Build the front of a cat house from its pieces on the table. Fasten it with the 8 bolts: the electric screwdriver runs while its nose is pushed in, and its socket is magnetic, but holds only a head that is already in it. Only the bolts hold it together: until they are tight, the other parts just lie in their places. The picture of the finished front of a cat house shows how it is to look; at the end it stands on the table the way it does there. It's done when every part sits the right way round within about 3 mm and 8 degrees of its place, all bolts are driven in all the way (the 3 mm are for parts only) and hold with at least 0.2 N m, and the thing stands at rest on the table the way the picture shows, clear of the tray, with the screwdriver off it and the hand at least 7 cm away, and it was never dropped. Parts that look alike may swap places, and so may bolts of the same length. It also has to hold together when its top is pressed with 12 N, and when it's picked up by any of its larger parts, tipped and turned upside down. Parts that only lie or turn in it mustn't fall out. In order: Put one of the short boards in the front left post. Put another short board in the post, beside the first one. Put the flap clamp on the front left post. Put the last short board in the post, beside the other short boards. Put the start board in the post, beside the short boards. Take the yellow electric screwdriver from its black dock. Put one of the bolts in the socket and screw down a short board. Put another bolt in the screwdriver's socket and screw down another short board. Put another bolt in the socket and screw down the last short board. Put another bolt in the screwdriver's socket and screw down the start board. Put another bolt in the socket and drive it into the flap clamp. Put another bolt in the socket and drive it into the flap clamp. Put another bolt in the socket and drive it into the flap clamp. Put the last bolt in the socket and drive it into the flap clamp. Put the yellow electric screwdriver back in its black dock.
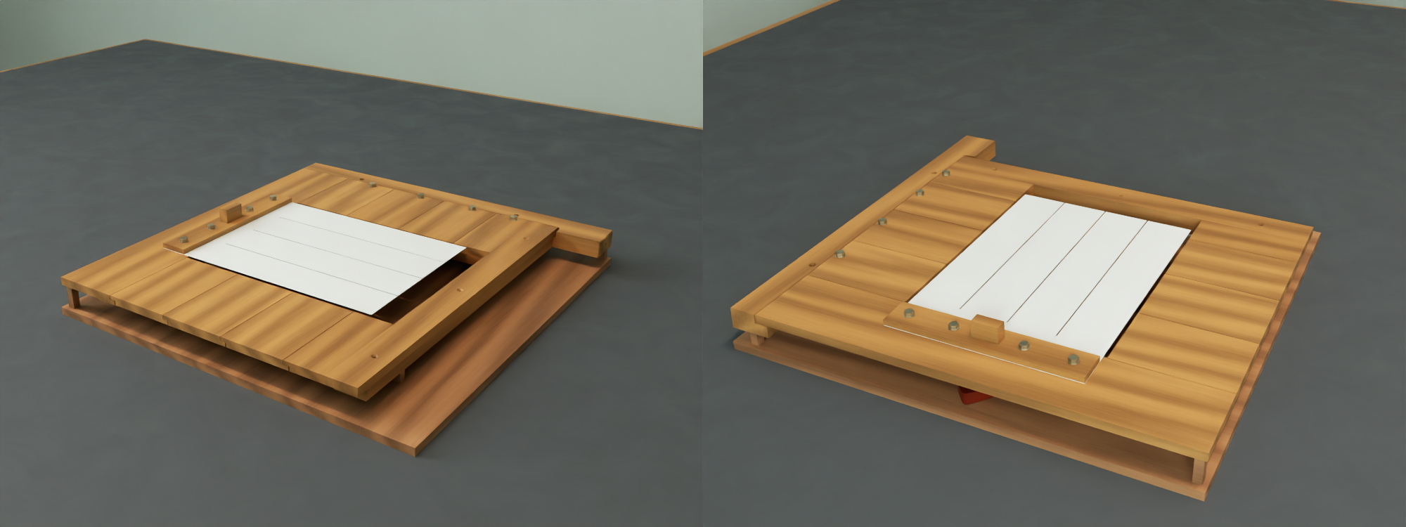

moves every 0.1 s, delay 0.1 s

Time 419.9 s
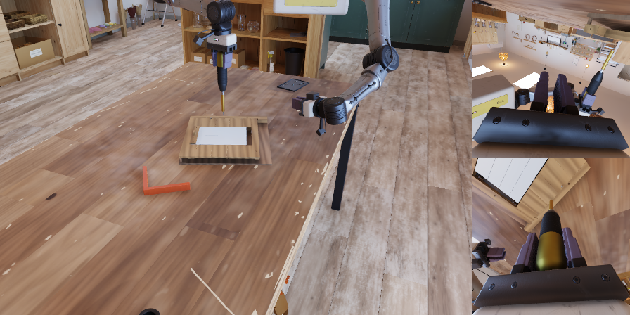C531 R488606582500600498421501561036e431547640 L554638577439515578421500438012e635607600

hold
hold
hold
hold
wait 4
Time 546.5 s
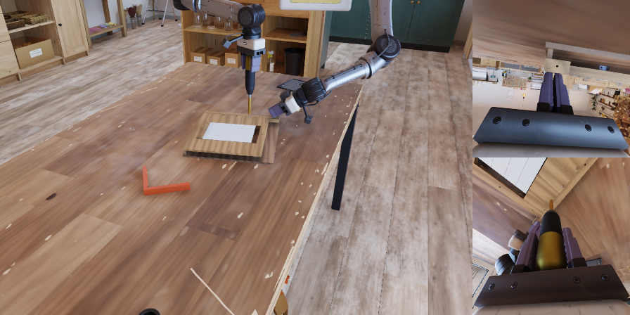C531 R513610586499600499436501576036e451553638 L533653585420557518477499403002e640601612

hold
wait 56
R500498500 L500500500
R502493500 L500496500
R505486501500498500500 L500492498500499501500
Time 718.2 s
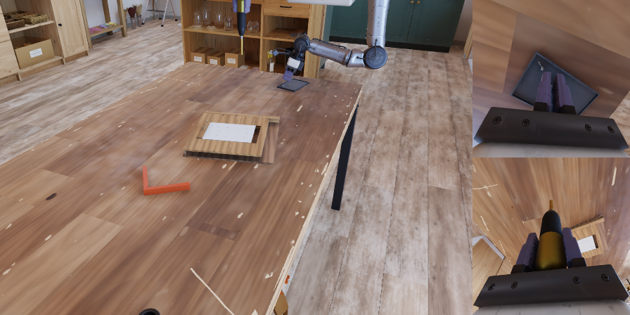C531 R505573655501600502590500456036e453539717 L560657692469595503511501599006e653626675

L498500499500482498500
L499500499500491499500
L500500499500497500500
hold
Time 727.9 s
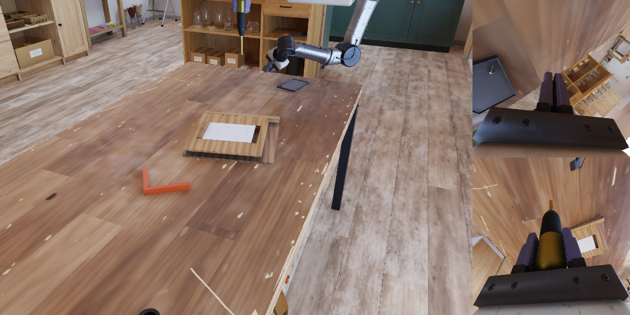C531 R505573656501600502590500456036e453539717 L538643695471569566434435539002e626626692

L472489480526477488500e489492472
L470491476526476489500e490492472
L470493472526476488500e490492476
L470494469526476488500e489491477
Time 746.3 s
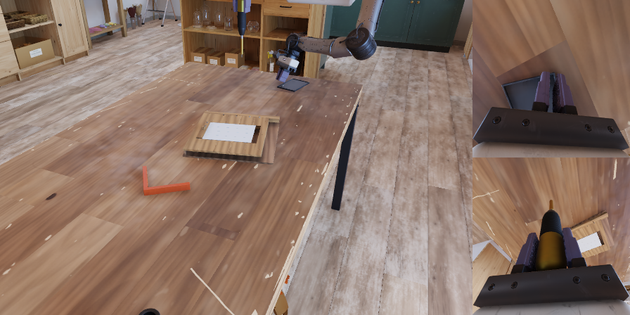C531 R506572656501600501585499448036e453540717 L552657687460589479453500588009e628601639

L500508501498504504500
L501506499499502502500
L500504499
L499503500
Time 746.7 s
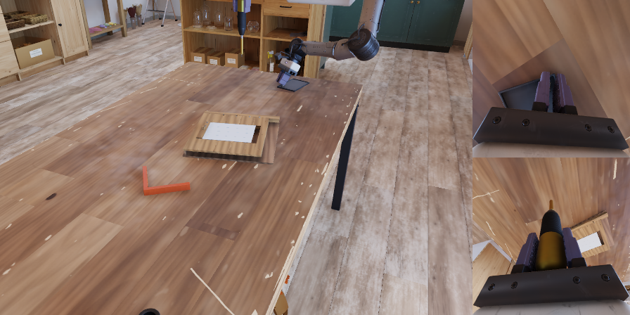C531 R506572656501600501585499448036e453540717 L552660687455587478458501591009e629602639

hold
hold
L500500500500500500497
hold
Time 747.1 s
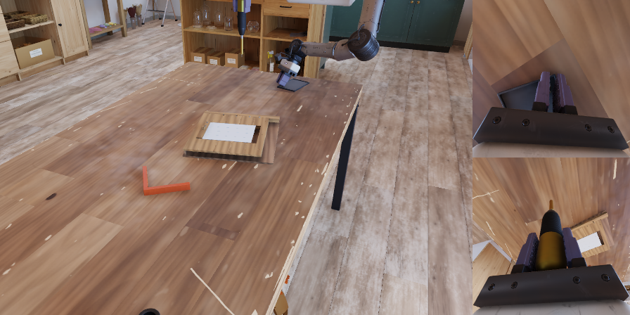C531 R506572656501600501585499448036e453540717 L552661687455587478458501591009e629602640

hold
hold
L500500499
hold
hold
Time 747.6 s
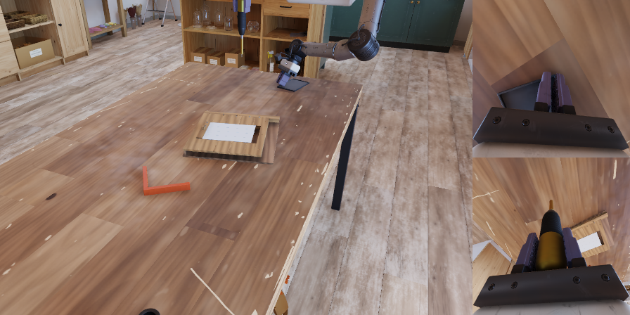C531 R506572656501600501585499448036e453540717 L552661687455587478458501591006e629602640

hold
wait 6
L500498500
L501496501
L505493502
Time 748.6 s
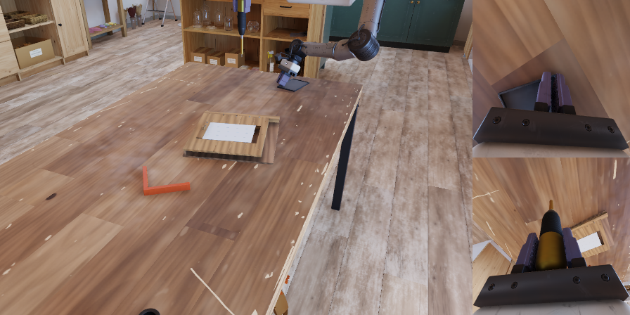C531 R505572656501600501585499448036e453540717 L552660687455587478458501591006e629602639

L510493504
L513497505e506500498
L513503505
L508506503
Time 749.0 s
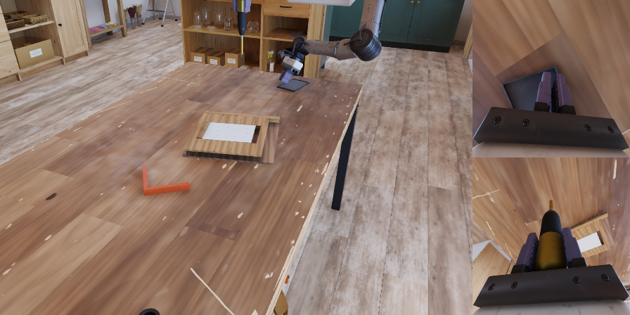C531 R506572656501600501585499448036e453540717 L557659689455587478458501591006e632602639

L503506502
L500504500
hold
L500501499
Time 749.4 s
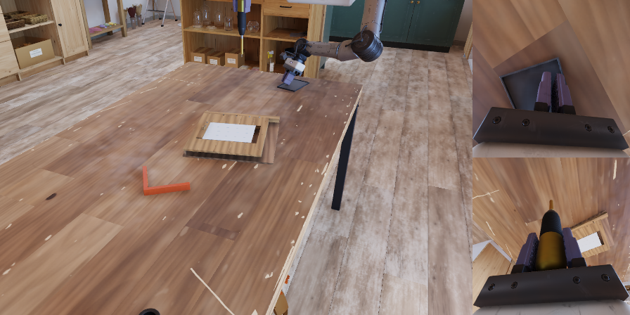C531 R505572656501600501585499448036e453540717 L558661690455587478458501591006e633603639

L500501500500500500505
L500500500
hold
hold
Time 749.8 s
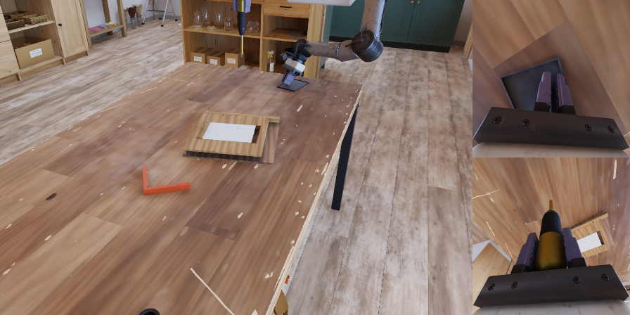C531 R505572656501600501585499448036e453540717 L558661690455587478458501591011e633603640

hold
hold
hold
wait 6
L500499500
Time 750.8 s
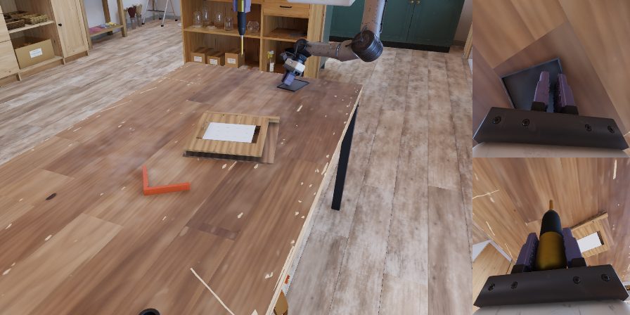C531 R506572656501600501585499448036e453540717 L558661690455587478458501591011e633603640

L500497501
L499495501501500499497
L498494500502500496509
L497494499504500491500
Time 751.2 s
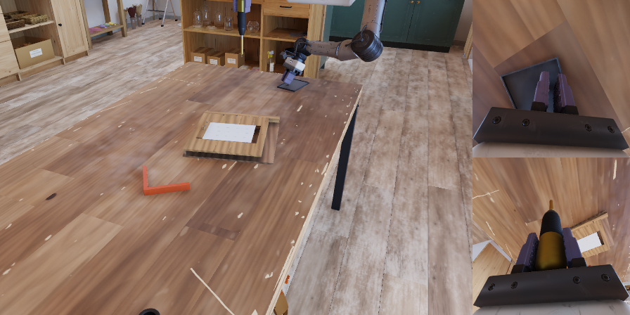C531 R506573656501600501585499448036e453540717 L558659690457588480458500591011e632602639

L496496498507500484500e482488495
L496497498509500480500
L497497498508500483500
L499497500506500488497
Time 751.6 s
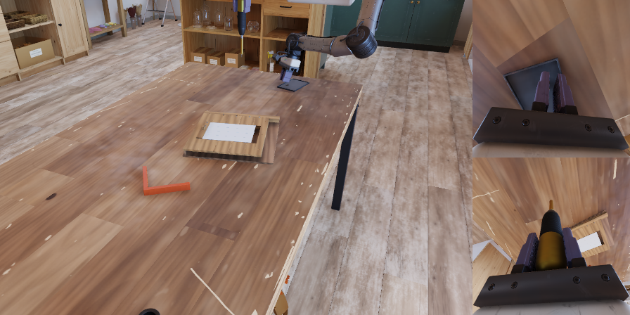C531 R505572656501600501585499448036e453540717 L557657689480598491458500591010e625598637

L500498500503500494500
hold
hold
hold
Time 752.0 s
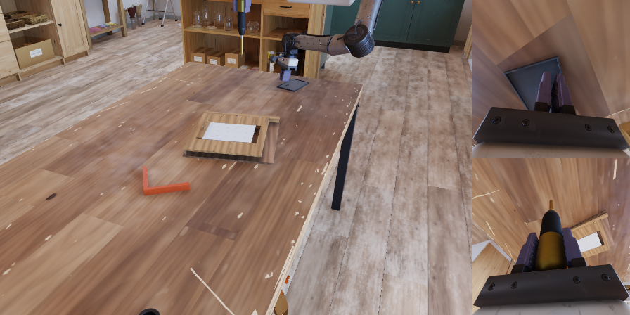C531 R506572656501600501585499448036e453540717 L557657689486599493458500591004e623597637

L500501500500500500504
hold
hold
hold
hold
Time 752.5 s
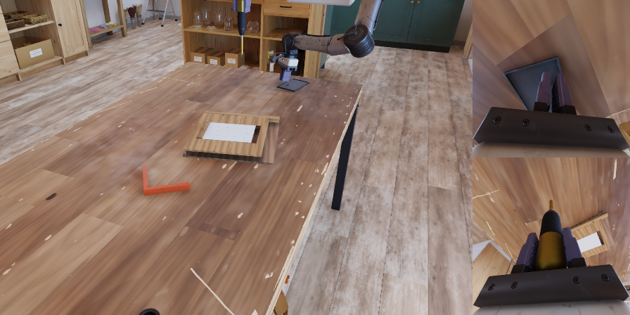C531 R505572656501600501585499448036e453540717 L557657689486599493458500591007e623598637

hold
hold
hold
hold
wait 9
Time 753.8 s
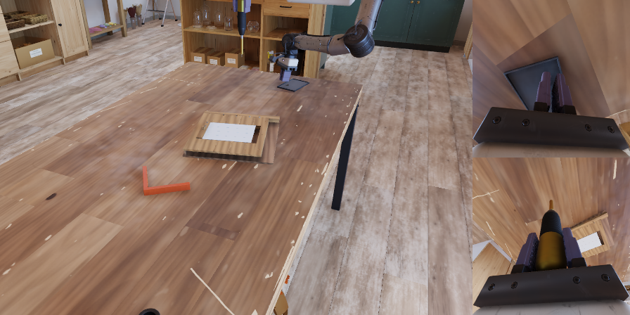C531 R506572656501600501585499448036e453540717 L557657689486599493458500591007e623598637

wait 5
L500501500
L500505500
L500509500
L500511499499500500500
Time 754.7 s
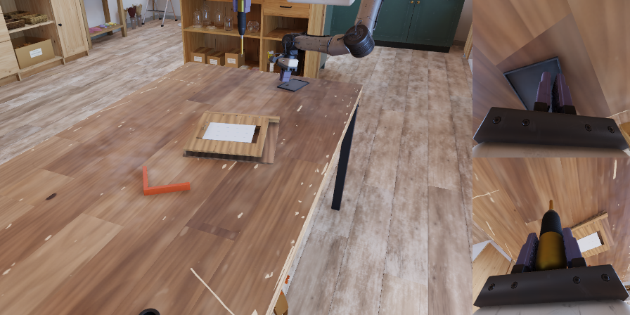C531 R505572656501600501585499448036e453540717 L557659689486599493458500591007e624598638

L500511499
L500509500
L500506500
L500504500
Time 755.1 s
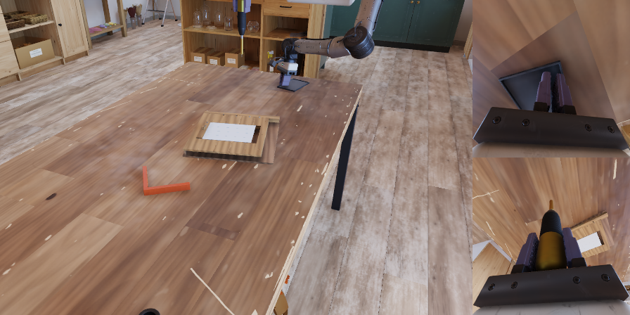C531 R505572656501600501585499448036e453540717 L557663689486599492458501591007e624600639

L500502499
hold
L500501499500499500497
hold
hold
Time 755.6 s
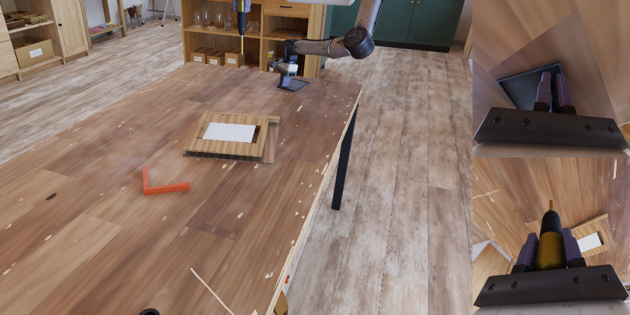C531 R506572656501600501585499448036e453540717 L557664689486599493457500590007e624600640

hold
hold
hold
hold
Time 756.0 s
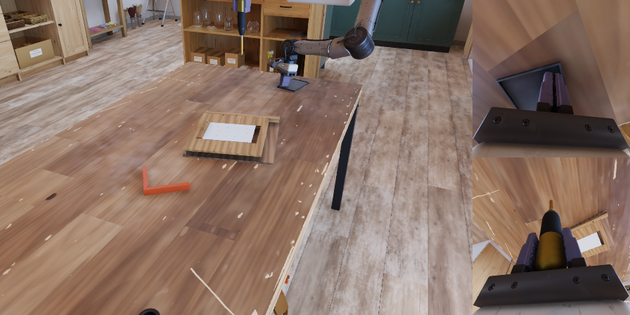C531 R505572656501600501585499448036e453540717 L557664689486599493457500590002e624600640

hold
hold
hold
hold
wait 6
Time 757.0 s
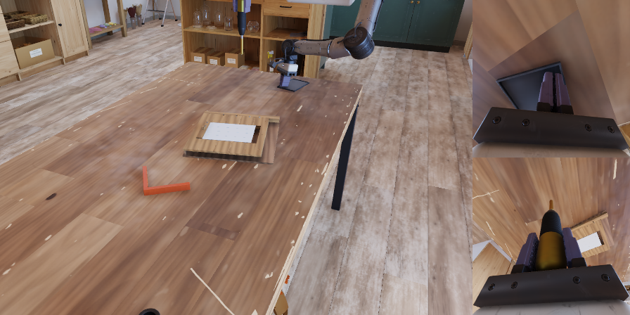C531 R505572656501600501585499448036e453540717 L557664689486599493457500590002e624600640

hold
hold
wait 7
R499500497 L500499499
R498503491500502500500 L500493499e497495496
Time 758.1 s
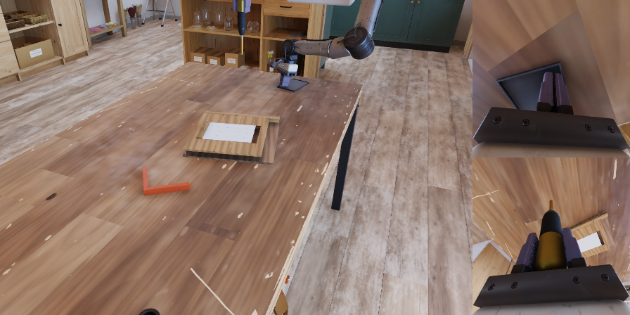C531 R505573656501600501585499448036e453540717 L557664689486599493457501590002e624600640

R496508482500504500500 L500484499
R493514473500507500500 L499474499
R491518467500509500500 L499469500
R490519463500510500500 L499471500
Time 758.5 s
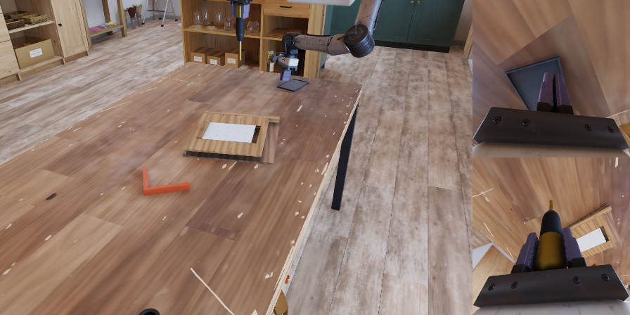C531 R503579645502600501580499440036e455543711 L557653689486599493457501590002e623596636

R489519461500510500500 L499478499
R488520460500510500500 L500489499
R488519459499511500500
R489519459499511500500
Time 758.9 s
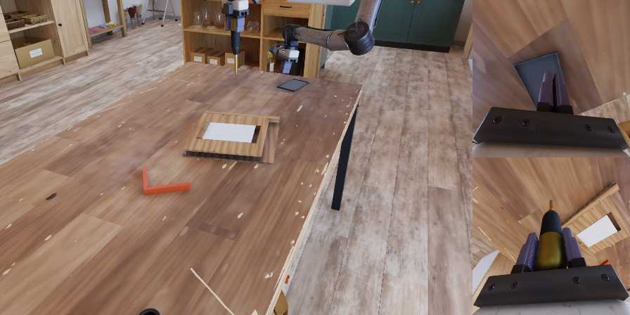C531 R498588627502600501569499428036e461548700 L557647689486599492457501590002e622594635

R488519460500510501500e517505473
R488517462500510501500
R488514468499509501500
R492511477499506500500
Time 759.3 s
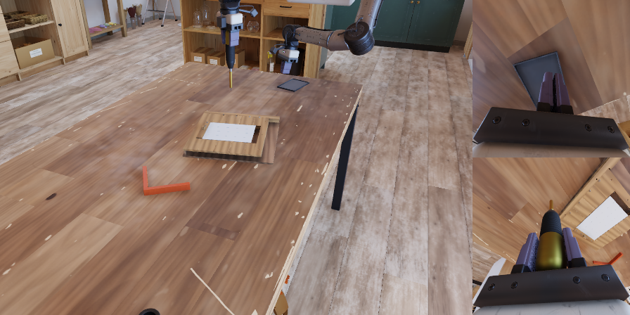C531 R493596611502600501558500418036e468551689 L557648689486599492457501590002e622594635

R496506486500504500500
R498502493
hold
hold
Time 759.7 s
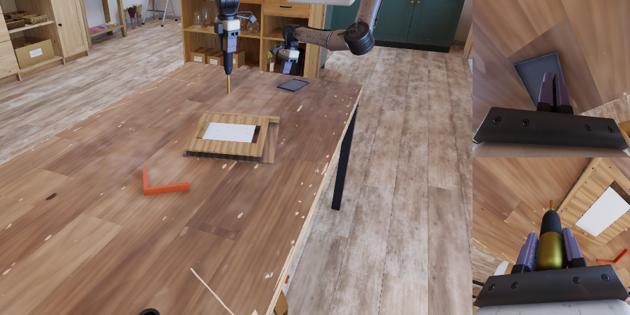C531 R492599607502600501555500417036e471551686 L557648689486599493457501590002e622594635

hold
R500498500
B501500500
B507500500
B519499500
B532499500
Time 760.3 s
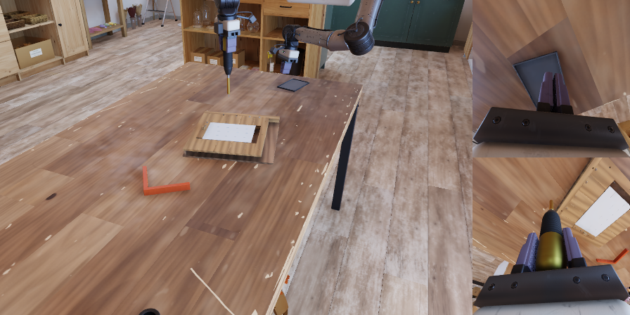C531 R492599606502600501555500417036e469551683 L556648688486599493457500590002e621594632

R497496495499500500500 B544499500
B552499500
R499498499 B558499500
B561498499
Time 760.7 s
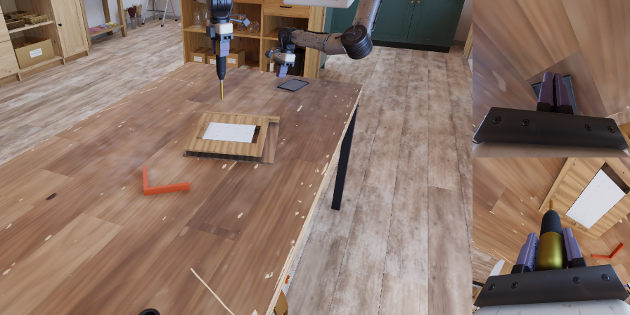C531 R483599587502600500555499417036e461551663 L548648669486599492457501590002e612594612

B561498499
B558498500
B551499500
B542499500
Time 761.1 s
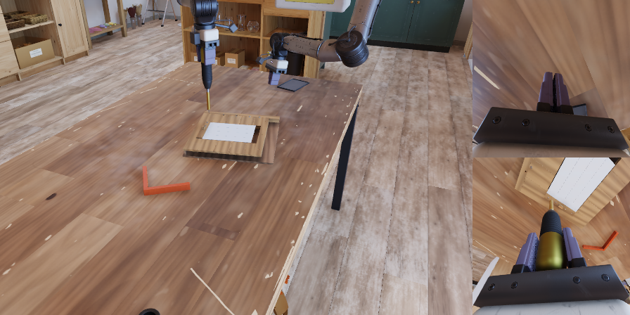C531 R472598562502600500555499416036e451551640 L537647644486599492457501590002e602594588

B531499500
B518500500
hold
hold
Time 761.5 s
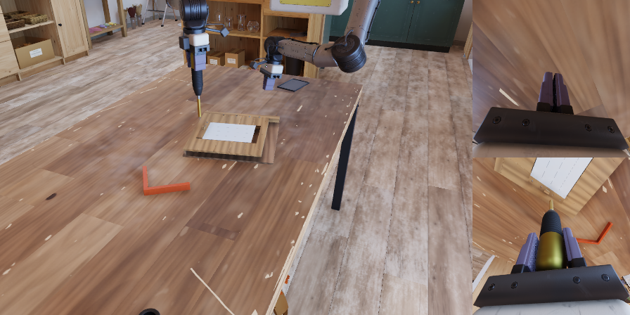C531 R468598551502600500555499416036e447551631 L533647633486599492457501590002e599594579

hold
hold
hold
hold
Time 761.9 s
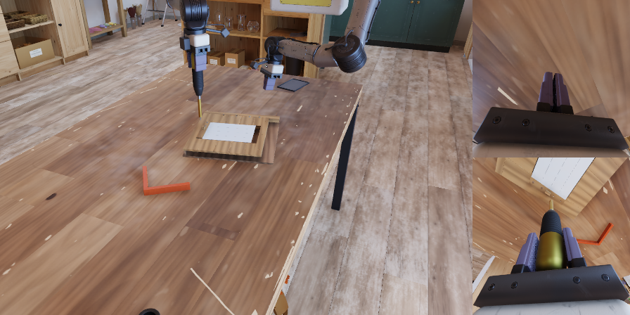C531 R468598552502600500555499416036e447551632 L533648634486599493457501590002e599594580

hold
hold
hold
hold
